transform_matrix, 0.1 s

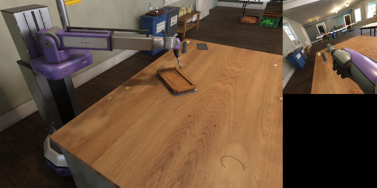R 548 587 210, -68 52 -52, 56 82 9, 0, tips 64 96 80, 21 35 72, 5 34 75, -11 32 74, -28 43 77. Base. Camera 1123 -618 698, -47 67 -58, 83 56 -2
matrix: -0.475 0.560 -0.679 0.548 0.228 0.823 0.520 0.587 0.850 0.092 -0.519 0.210; gripper: 0.000; thumb: 0.064 0.096 0.080; index: 0.021 0.035 0.072; middle: 0.005 0.034 0.075; ring: -0.011 0.032 0.074; little: -0.028 0.043 0.077
base: 0.000 0.000 0.000

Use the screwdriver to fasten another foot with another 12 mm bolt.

matrix: -0.244 0.689 -0.682 0.557 0.147 0.722 0.677 0.614 0.959 0.065 -0.277 0.243; index: 0.022 0.036 0.068; middle: 0.005 0.035 0.070; ring: -0.011 0.033 0.071; little: -0.028 0.044 0.076
